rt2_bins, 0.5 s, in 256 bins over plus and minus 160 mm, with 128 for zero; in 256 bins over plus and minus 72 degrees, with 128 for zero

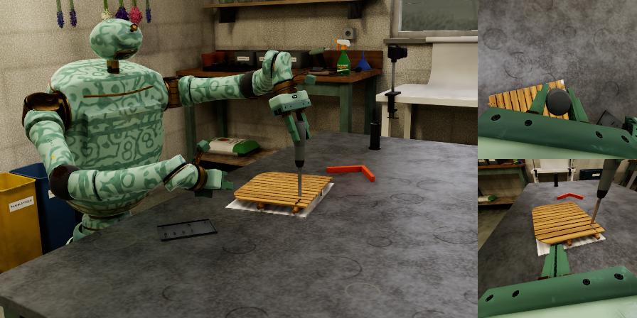R 616 26 858, -9 91 -41, 97 17 18, 2. L 734 202 980, 42 -3 -91, -7 -100 0, 34. Base. Camera 1631 -921 1314, -69 68 -26, 71 71 -4

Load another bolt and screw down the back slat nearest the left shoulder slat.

0 124 142 136 152 147 126 255 128 128 128 128 128 128 199 128 128 128
